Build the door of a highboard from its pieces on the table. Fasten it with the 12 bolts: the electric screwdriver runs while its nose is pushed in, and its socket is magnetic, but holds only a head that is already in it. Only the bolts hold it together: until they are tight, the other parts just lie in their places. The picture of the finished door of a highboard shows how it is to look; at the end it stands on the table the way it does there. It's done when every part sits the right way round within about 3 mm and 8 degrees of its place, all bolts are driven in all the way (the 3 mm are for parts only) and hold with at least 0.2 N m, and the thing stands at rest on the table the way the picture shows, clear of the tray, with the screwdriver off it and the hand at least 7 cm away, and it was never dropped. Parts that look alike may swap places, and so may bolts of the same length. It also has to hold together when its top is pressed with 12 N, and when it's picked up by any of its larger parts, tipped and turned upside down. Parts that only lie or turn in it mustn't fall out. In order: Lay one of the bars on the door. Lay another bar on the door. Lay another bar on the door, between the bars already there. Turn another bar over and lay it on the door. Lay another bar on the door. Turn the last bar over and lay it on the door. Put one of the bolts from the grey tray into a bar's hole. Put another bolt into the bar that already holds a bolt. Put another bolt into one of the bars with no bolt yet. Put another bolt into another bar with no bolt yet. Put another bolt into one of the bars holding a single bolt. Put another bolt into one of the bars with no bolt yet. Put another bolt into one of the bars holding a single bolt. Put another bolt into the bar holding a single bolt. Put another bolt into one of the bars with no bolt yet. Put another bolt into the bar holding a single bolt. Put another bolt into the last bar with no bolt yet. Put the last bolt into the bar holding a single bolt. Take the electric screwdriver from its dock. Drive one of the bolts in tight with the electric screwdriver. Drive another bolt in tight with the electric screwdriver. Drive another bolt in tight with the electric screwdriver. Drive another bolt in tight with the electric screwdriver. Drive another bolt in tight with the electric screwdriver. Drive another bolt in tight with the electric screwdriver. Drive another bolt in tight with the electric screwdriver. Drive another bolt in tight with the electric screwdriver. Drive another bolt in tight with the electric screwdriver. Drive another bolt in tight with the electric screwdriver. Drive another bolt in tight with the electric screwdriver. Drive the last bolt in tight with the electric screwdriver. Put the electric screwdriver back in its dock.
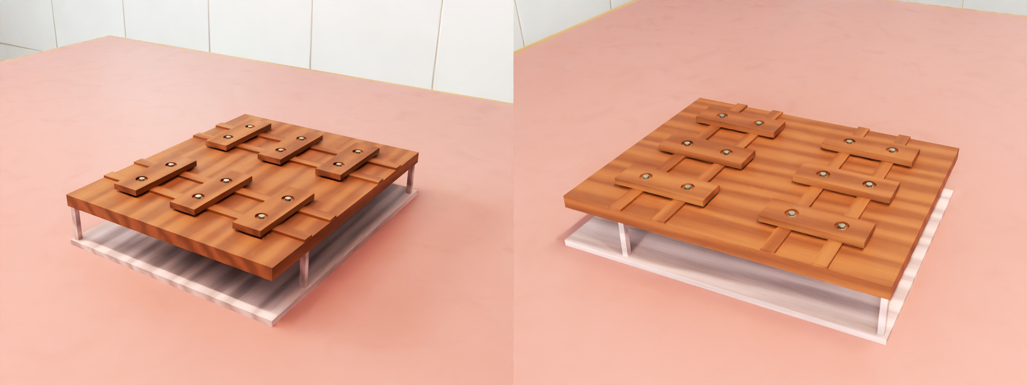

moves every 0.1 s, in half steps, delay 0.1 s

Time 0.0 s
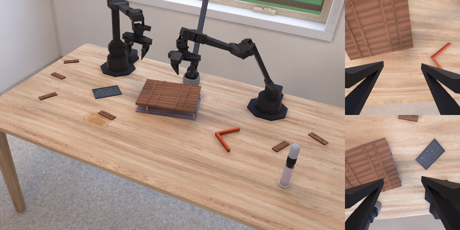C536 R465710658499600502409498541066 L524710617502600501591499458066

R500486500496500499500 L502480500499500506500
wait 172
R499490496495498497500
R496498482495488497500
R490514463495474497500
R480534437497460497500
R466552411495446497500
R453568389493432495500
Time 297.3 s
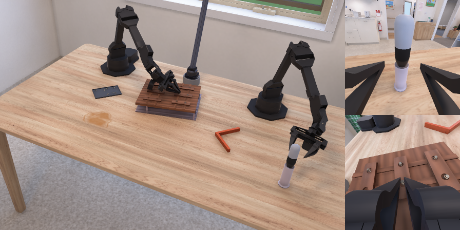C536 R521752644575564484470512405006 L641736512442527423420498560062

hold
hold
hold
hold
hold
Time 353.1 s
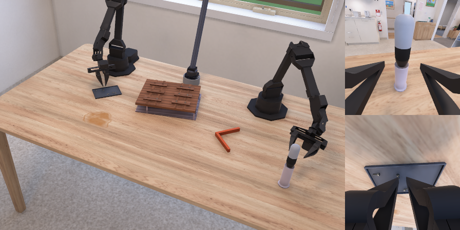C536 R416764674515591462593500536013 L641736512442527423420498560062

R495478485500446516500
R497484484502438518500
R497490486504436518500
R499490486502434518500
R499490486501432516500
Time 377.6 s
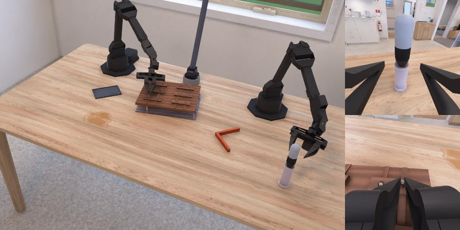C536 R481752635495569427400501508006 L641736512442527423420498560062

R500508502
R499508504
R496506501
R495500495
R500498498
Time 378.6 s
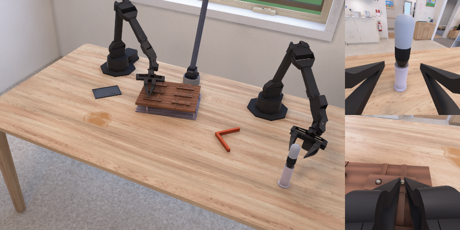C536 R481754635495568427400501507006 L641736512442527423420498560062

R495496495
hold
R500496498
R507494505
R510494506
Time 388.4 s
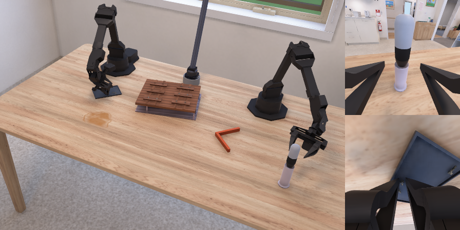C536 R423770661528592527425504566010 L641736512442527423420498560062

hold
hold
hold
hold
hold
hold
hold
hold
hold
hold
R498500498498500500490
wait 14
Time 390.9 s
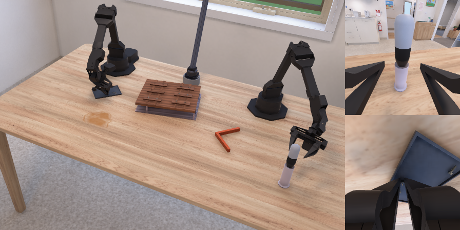C536 R423770661529592527425504567006 L641736512442527423420498560062

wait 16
R497490495496500501500
R497480488494500501500
R499470488
R503460485493498504500
R511446477490496512500
R522436471488492519500
R543430462484484530500
R560426456478478540500
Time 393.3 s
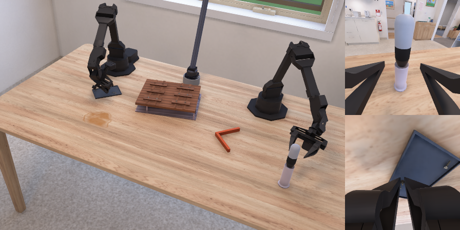C536 R424766661524593527425501566006 L641736512442527423420498560062

R570428454473476545500
R575430451467472546500
R581432449461472545500
R589430448454468543500
R596432454449466538500
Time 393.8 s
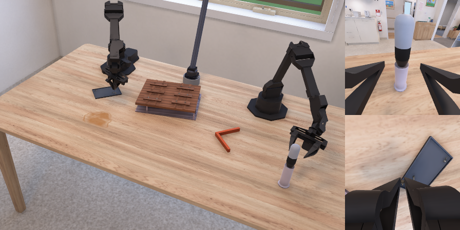C536 R437757655493598517418485555006 L641736512442527423420498560062

R600434462448462532500
R600436470446462524500
R599440476447462518500
R601450484445460512500
R604460489446458506500
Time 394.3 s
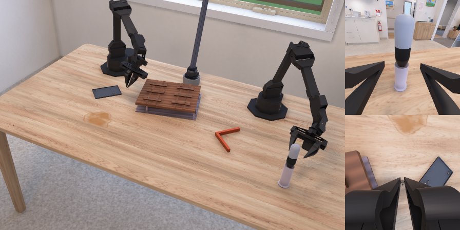C536 R456748648471594482411480541006 L641736512442527423420498560062

R611470494447454499500
R616476499447452493500
R619476502450450488500
R616476505456450485500
R608486507464452483500
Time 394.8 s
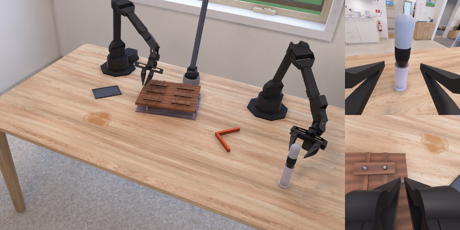C536 R477746648480581445402489519006 L641736512442527423420498560062

R599498511470454484500
R579508513477462487500
R559514518484470491500
R536520517491480496500
R519520512
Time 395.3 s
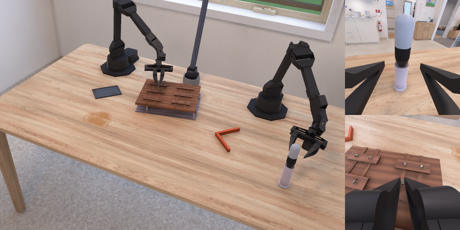C536 R494748650505570429400500493006 L641736512442527423420498560062

R508516508496494499500
R506510507
hold
hold
hold
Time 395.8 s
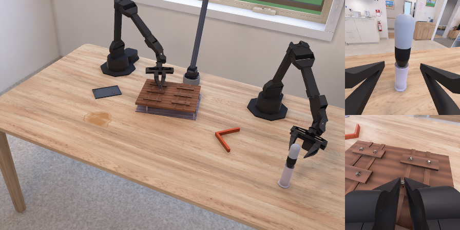C536 R496751651508569428401500489006 L641736512442527423420498560062

hold
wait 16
R502498502
R500502500
R498506500
R496508499
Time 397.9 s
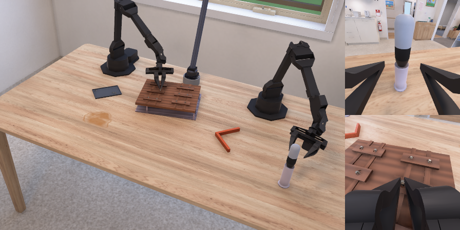C536 R496752652509569428401500488006 L641736512442527423420498560062

R495506495
R492500492
R495498495
R498498502
R501498506
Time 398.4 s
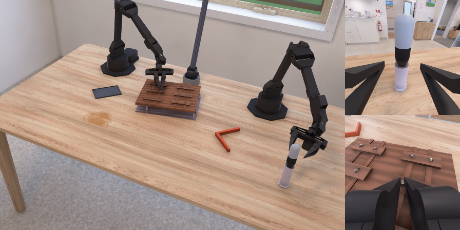C536 R496753652510568428401500487006 L641736512442527423420498560062

hold
R498498500
R494498493
R492500490
hold
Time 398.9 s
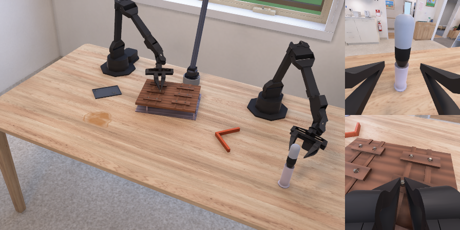C536 R496753652509568427401500488006 L641736512442527423420498560062

R495500497
R501496506
R504496507
hold
R500498502
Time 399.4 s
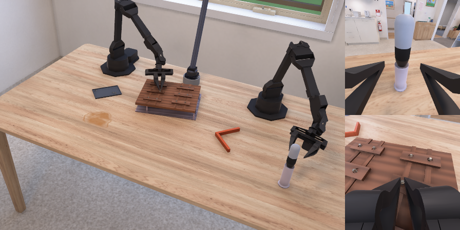C536 R495754651509568427401500488006 L641736512442527423420498560062

R495498495
R492500493
R492500492
R495500495
R498500498
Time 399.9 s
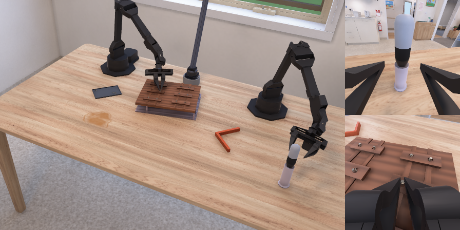C536 R495754651510568428401500487006 L641736512442527423420498560062

R498500500
hold
hold
hold
hold
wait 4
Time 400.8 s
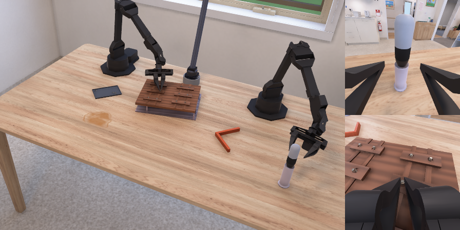C536 R495754651509568427401501488006 L641736512442527423420498560062

hold
hold
hold
hold
hold
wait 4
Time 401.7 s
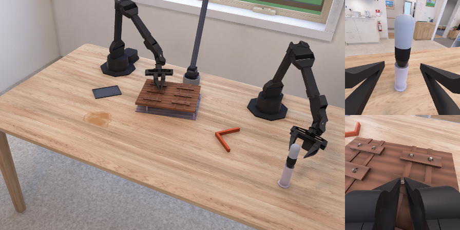C536 R495754651509568427401500488006 L641736512442527423420498560062

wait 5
R498500500500502500515
R498500500500502500505
hold
hold
R502496502
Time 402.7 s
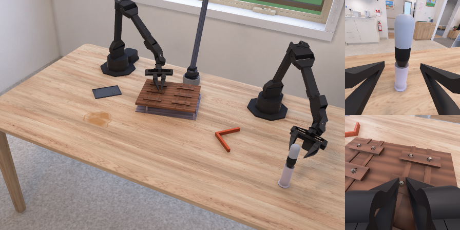C536 R495754651509568427401500488011 L641736512442527423420498560062

R505482497497500497500
R509468494494498493500
R506458490495498495500
R501450487495498497500
R488442482495496505500
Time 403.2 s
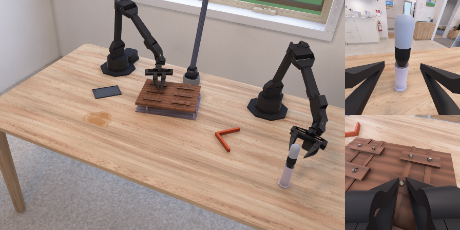C536 R495754651509568427401500488011 L641736512442527423420498560062

R473440477497494513500
R447442475497490525500
R425448476502486536500
R409452475504482544500
R399456477507478550500
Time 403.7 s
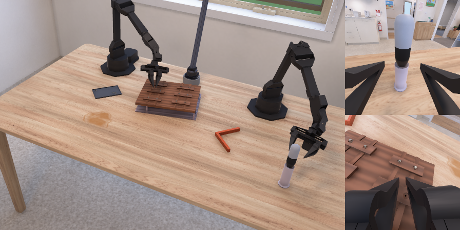C536 R486748649502571429405480477011 L641736512442527423420498560062

R398464482511478549500
R397472488513478548503
R400482493516478546500
R403490497518476543500
R398496504520472543496
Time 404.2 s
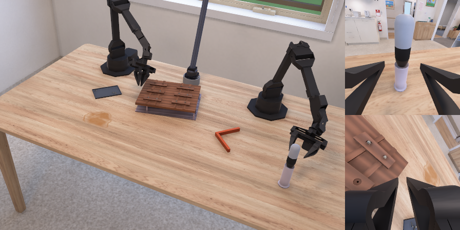C536 R467745646487576436424451457014 L641736512442527423420498560062

R393500509522470544500
R392506511524468544500
R394510513527468541500
R400512520529468537500
R405512525528468535500
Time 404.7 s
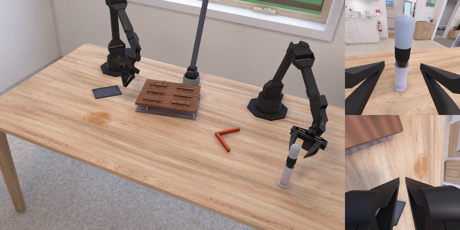C536 R449748648477581446453442434010 L641736512442527423420498560062

R414512529529468530500
R419514530529466528500
R419516532532462526500
R416518537534460525500
R415518541536458523500
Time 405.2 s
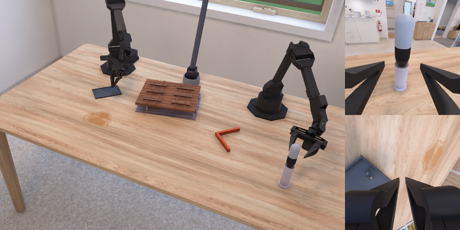C536 R430754655469586460490455411010 L641736512442527423420498560062

R416518547535458521500
R422516548534458517500
R428516546532458514500
R436516545529462510500
R444518543524466507500
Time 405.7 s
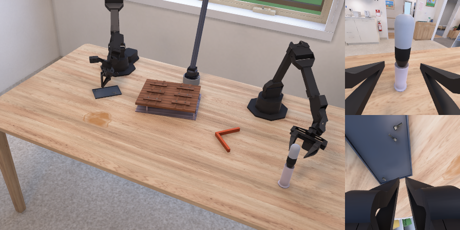C536 R415759664467591474525482405010 L641736512442527423420498560062

R455526539522472505500
R464532532517478504500
R476532522
R485530514
R491520506
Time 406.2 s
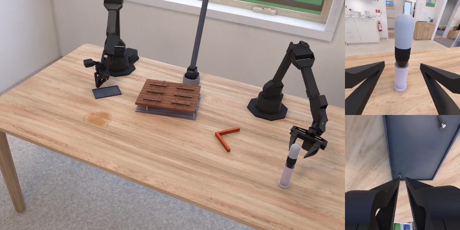C536 R407766671468593481541496409010 L641736512442527423420498560062

R494512501
R494506501
hold
hold
hold
hold
